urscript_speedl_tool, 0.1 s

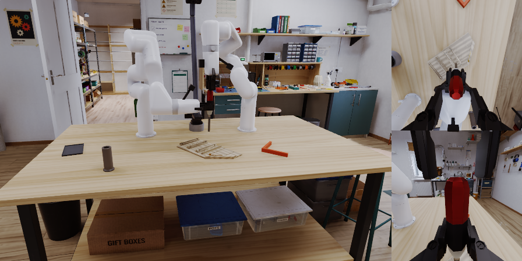R 63 245 1193, 100 0 9, 9 0 -100, 29. L 71 141 1193, 2 100 0, 17 -1 -99, 50. Camera 1245, 0 30 96, 100 0 0

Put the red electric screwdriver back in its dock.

speedl(in_tool([0.008, 0.040, -0.098, -0.11, -0.09, 0.01]), a=5) # right
rq_move(255) # right
speedl(in_tool([0.119, 0.007, -0.097, 0.00, 0.00, 0.00]), a=5) # left
rq_move(111) # left
